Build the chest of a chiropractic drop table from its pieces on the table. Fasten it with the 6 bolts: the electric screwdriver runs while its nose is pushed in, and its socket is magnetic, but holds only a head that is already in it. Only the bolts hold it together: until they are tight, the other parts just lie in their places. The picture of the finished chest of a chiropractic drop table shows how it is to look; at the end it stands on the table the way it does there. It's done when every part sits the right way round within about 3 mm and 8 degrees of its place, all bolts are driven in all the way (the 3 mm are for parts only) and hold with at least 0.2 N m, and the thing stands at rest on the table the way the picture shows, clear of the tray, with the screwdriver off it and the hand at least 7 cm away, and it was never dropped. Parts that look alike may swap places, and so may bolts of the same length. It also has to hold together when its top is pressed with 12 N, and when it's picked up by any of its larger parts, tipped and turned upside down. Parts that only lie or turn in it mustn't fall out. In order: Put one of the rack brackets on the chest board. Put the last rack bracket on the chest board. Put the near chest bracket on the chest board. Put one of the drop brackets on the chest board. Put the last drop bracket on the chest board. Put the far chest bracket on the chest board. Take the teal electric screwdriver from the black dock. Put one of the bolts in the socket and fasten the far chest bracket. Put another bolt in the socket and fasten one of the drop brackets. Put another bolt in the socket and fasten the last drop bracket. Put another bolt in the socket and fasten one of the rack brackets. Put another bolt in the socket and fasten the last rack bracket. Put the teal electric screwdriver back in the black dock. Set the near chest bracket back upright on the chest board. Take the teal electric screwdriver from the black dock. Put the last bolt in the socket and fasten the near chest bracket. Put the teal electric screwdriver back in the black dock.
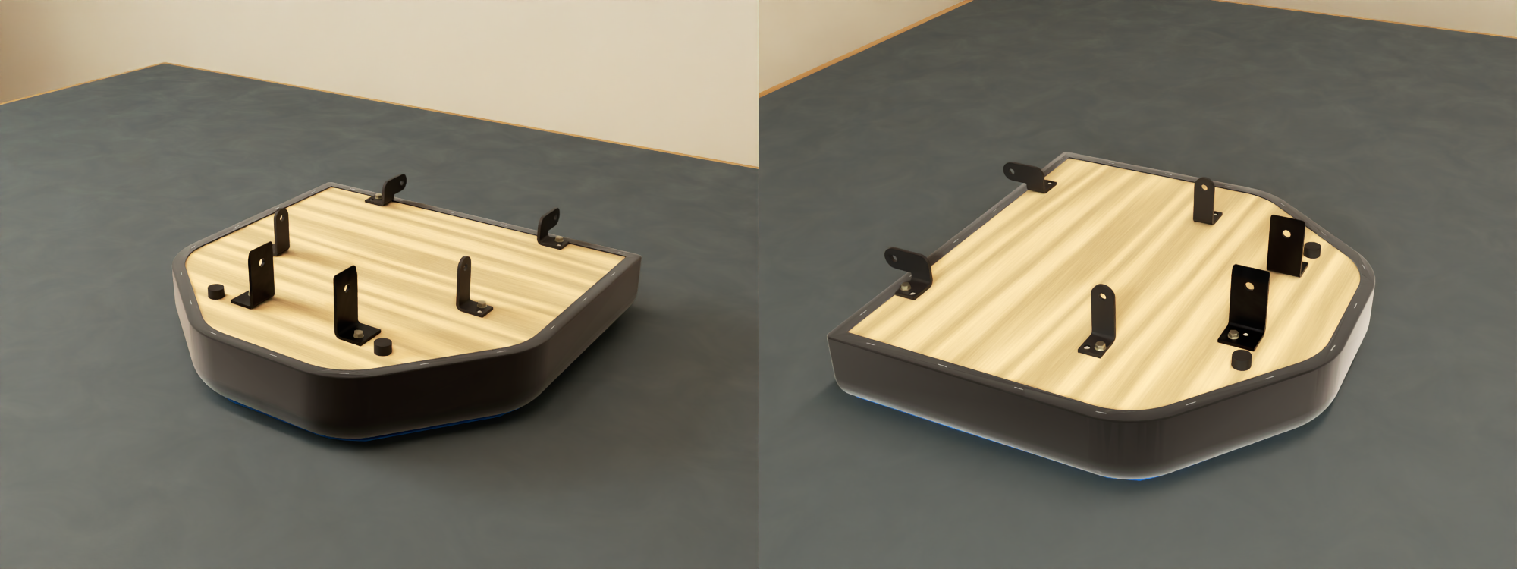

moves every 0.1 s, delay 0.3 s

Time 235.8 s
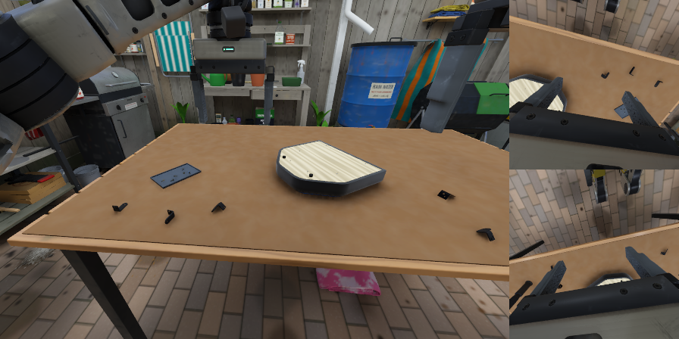C529 R559516297500600500400500508110e607495256 L490527343500600500400500508110e440503301 E505529

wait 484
E490502
E465507
E432513
E404518
E390520
E396519
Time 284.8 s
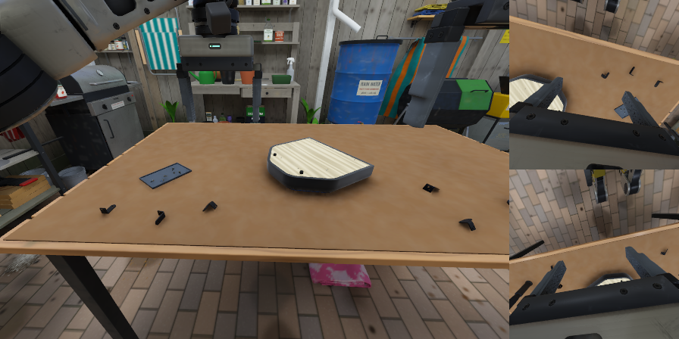C530 R550516304500600500400500496110e603494269 L476526341500600500400500496110e432503293 E498531

E420515
hold
hold
hold
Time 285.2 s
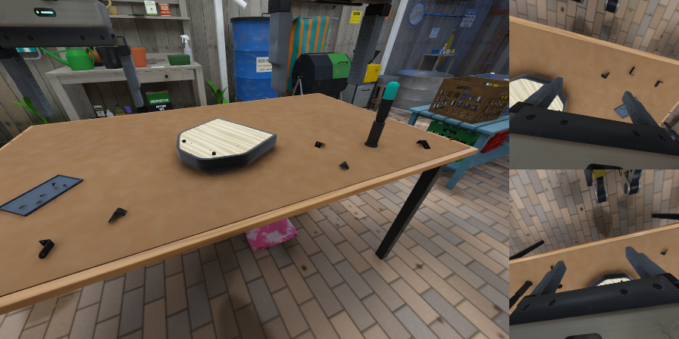C535 R512514319500600500411500454110e575493310 L429524321500600500411500454110e410501259 E472535

hold
hold
hold
hold
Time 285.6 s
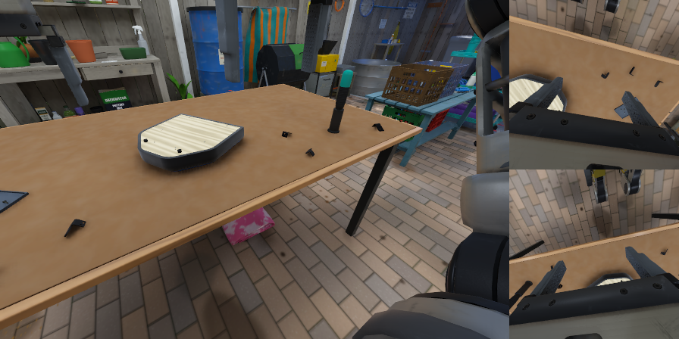C536 R505514320500600500415500447110e569492316 L422524316500600500415500447110e408501252 E468536

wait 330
R500498500 L500498500
R500493500e500493500 L500493500e500493500
R500486500e500485500 L500486500e499485500
R500480500e501479500 L500480500e499479500
R500475500e501475500 L500475500e499475500
R500471500e500470500 L500471500e499471500
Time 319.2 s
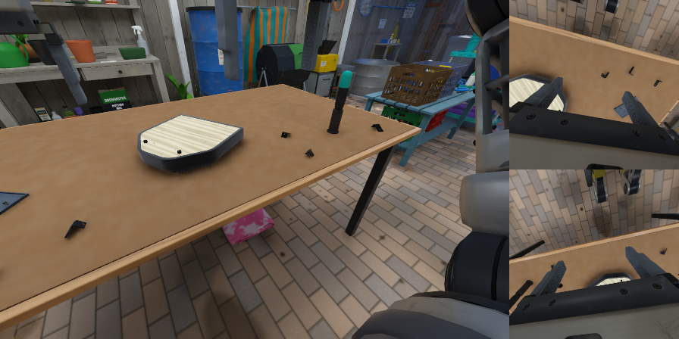C536 R505513320500600500415500447110e569493316 L422524316500600500415500447110e408502252 E468536

R500468500e501467501 L500468500e499467500
R500467500e501465503 L500467500e497466501
R500468500e502464505 L500467500e494465501
R500470499e503464507 L500470501e492466502
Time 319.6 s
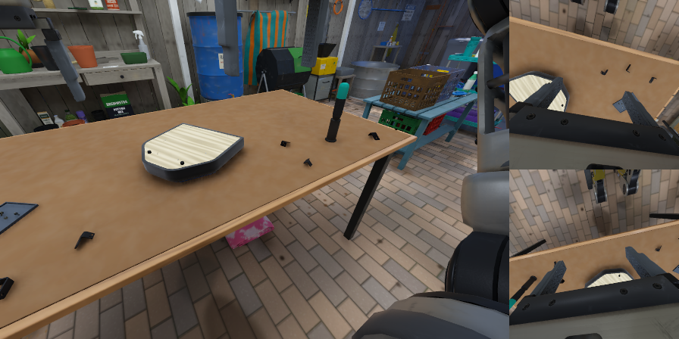C536 R505511320500600500415500447110e568490315 L422521316500600500415500447110e409499252 E468536

R500473500e504467509 L500473501e490469503
R500478500e504472511 L501478501e488474503
R500484500e504477512 L500484501e487480503
R500491500e504485511 L500491501e488487503
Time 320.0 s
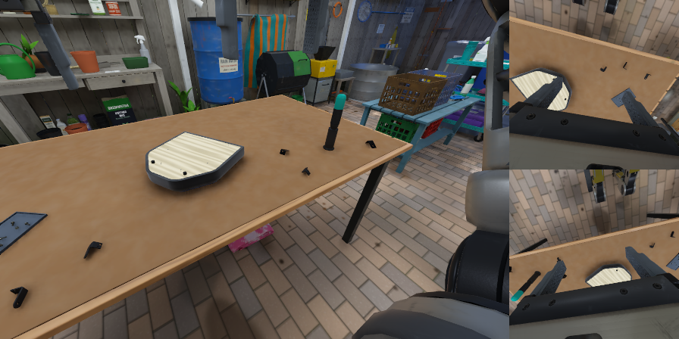C536 R505508320500600500415500447110e568488313 L422518315500600501415501447110e411496252 E468536

Re504492509 L500497501e490493503
hold
hold
hold
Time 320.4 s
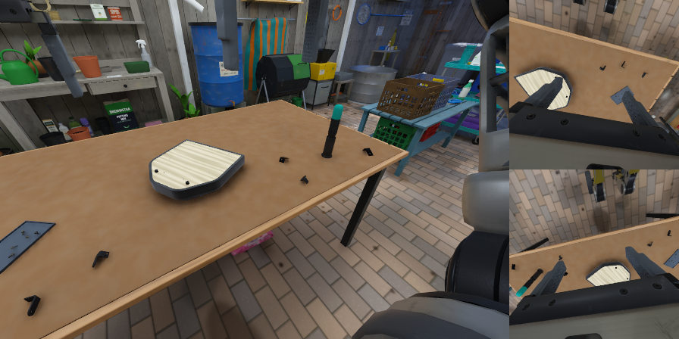C536 R505513320500600500415500447110e569492316 L423523316500600500415500447110e408500252 E468536

R500499500
hold
hold
hold
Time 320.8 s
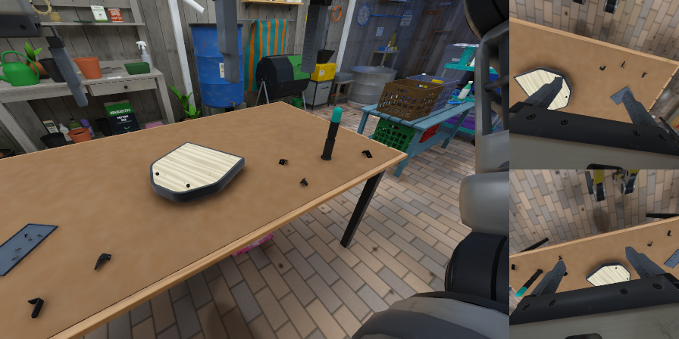C536 R505514320500600500415500447110e569492316 L422524316500600500415500447110e408501252 E468536

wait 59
R501500500 L501500501 B503500495
R505500500500501500500 L505500504500501500500 B510500483
R512500501500504500500e512500494 L511500510500504500500 B520499468
R518501501500506500500e518499491 L517501516500506500500 B529499454
R520501500500506500500e519500490 L520501517500506500500 B536498443
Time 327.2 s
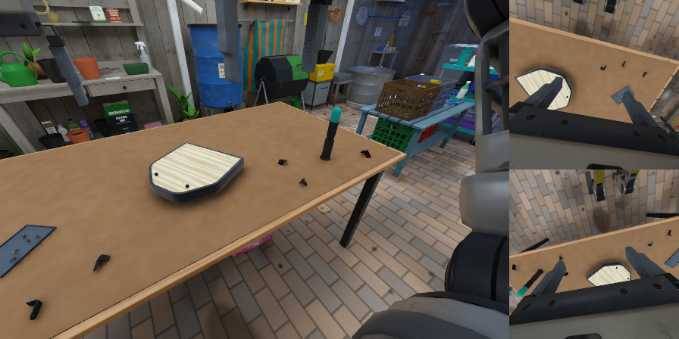C536 R506513320500600500415500448110e570493316 L423524316500600500415500448110e409501254 E468536

R518500498499505500500e517500490 L519501514500505500500 B541498435
R514500498499504500500 L515500511500504500500 B544497430
R510500499500503500500e509500494 L510500508500503501500 B545497429
R506500499 L506500505 B543497431
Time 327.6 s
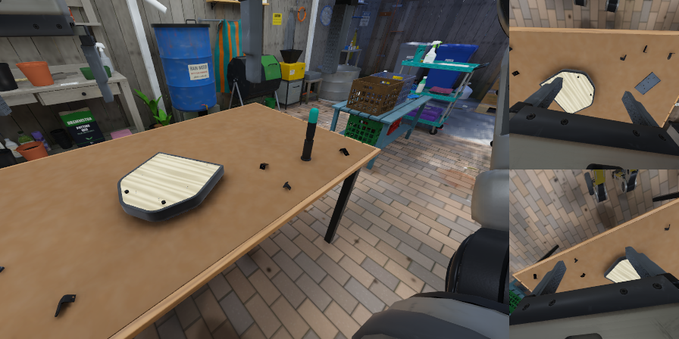C536 R514514319500600500411500455110e577492312 L431524322500600500411500455110e417500259 E468536

R501499499 L501500500 B539498437
R496499500500499500500 L496499496500499500500 B534498446
R491500501500497500500e491499505 L490500493500497499500 B527499457
R487500502500496500500 L486500490500496499500 B518499470
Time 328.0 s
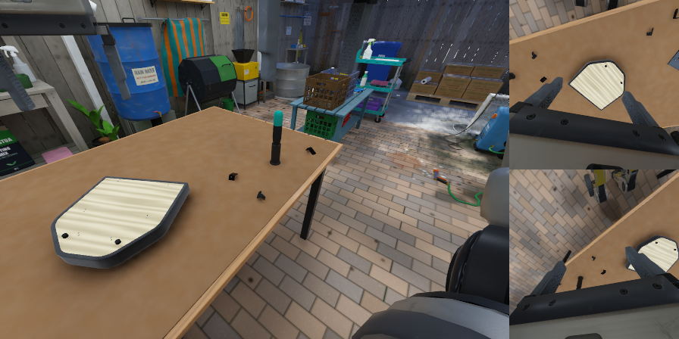C536 R516513319500600500409500458110e580492310 L434524324499600500409499458110e421500260 E468536

R483500501500495500500e483499510 L482500486501495500500 B508500486
R479499500501494500500 L480499482501494500500 B502500501
R477500500501493500500 L478499480500493500500 B501500515
R477500500500493500500e479497507 L477500481500493500500 B503500528
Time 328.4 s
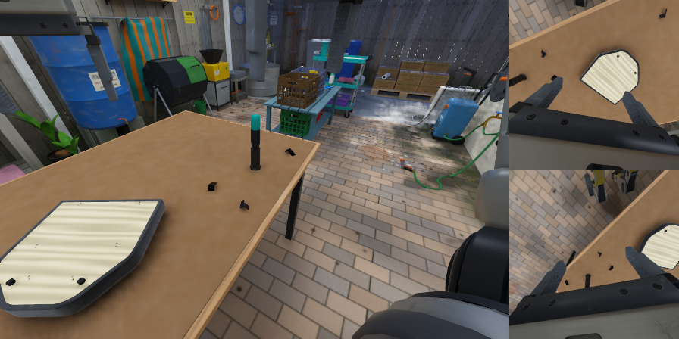C536 R511514320500600499412499453110e575492312 L428524320500600500412500453110e414500256 E468536

R478500500500494500500 L479500483500494500500 B505500539
R479500500500495500500 L481500484499494500500 B507500550
R482500499500495500500 L484500484499495500500e486499485 B508501559
R484500499500495500500 L486500486500496500500 B509501566
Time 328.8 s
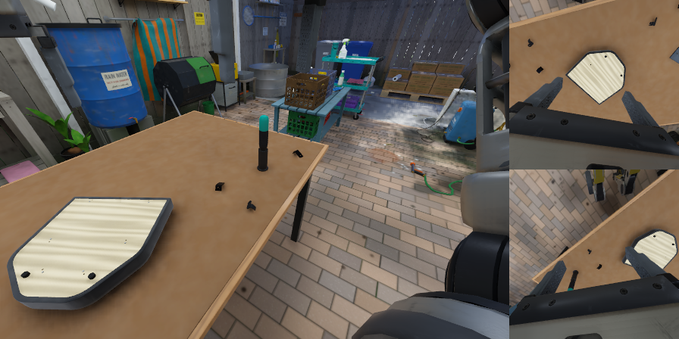C536 R501514320500600500417500444110e566491316 L419524312499600501417500444110e404501249 E468536

R486500498500496500500 L488500488500496500500 B509501571
R489500499500497500500 L491500490500497499500 B509500575
R493500499 L494500493500498500500 B509500576
R496500499 L497499496 B509501574
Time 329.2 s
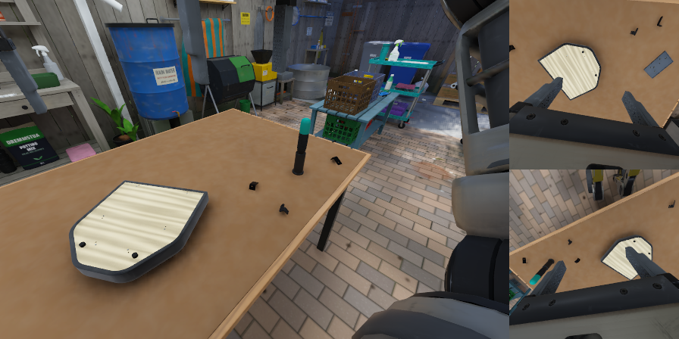C536 R494514320500600500421500438110e560489317 L412524306499600500421500438110e398502243 E468536

R500500500 L500499499 B509501570
R503500500 L503500503500501500500 B508501564
R508500501500501500500 L506500507500502500500 B507500557
R511500501500503500500 L509500509500503500500 B506500547
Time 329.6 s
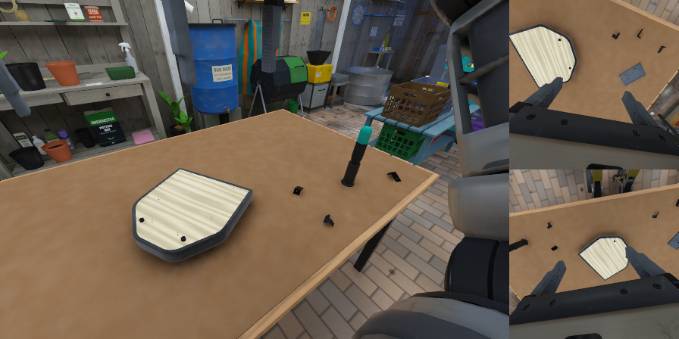C536 R492514320500600500422500437110e561489315 L411524304499600500422500437110e398502244 E468536

R514500501500504501500 L512500512500504500500 B505500535
R516500501500505500500 L515500514500504500500 B503500523
R519500501500505500500 L517500516500505500500 B501500511
R519500501500505500500 L517499515500505500500
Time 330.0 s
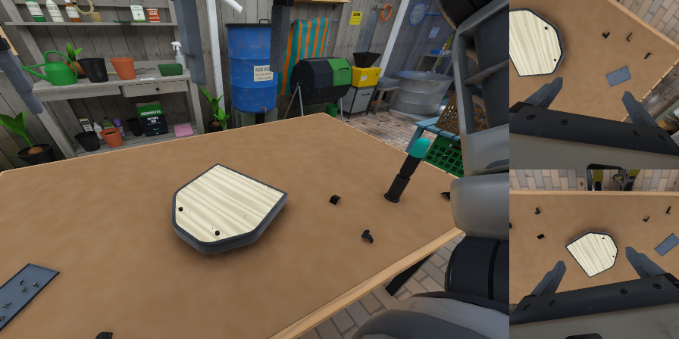C536 R496514320500600500420500440110e562490317 L414524308500600500420500440110e400501245 E468536

R516500501500504500500 L515500513500504500500
R510500500500503500500 L509500508500503500500
R504500499 L504500504
hold
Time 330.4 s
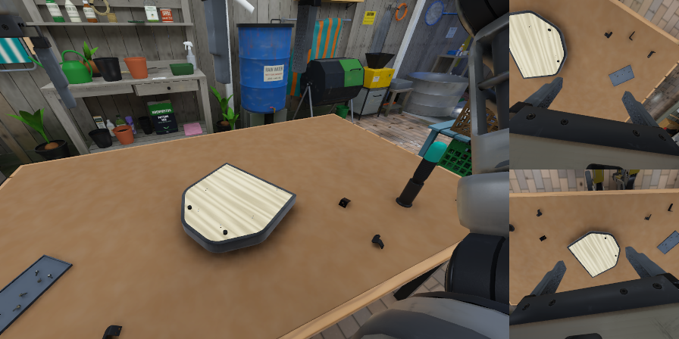C536 R504514320500600500416500446110e568492316 L421524315500600500416500446110e406501251 E468536

R501500500
hold
hold
hold
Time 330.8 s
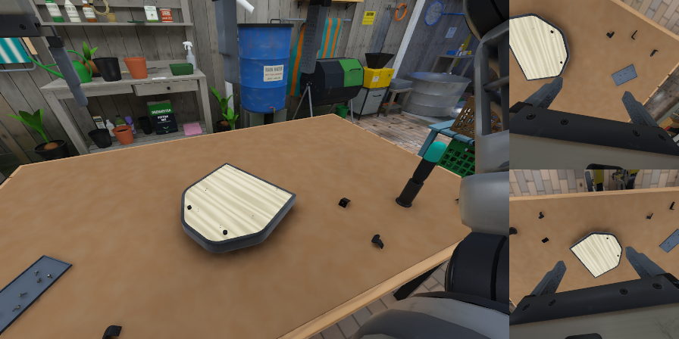C536 R505514320500600500415500447110e569493316 L422524316500600500415500447110e408501252 E468536

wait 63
E512508
E537525
E564543
E578552
E568546
